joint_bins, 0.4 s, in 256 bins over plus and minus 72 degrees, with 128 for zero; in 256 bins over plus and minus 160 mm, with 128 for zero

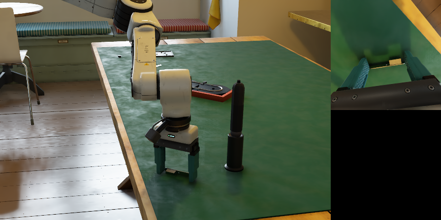R joints 19 72 106 75 105 73 29, 709 -456 14, 3 5 -100, -78 62 0, 77. Torso joints 436. Base. Camera 463 -1547 578, 18 92 -34, 98 -19 0

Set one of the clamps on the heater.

126 129 128 132 128 129 126 206 128 128 128 128
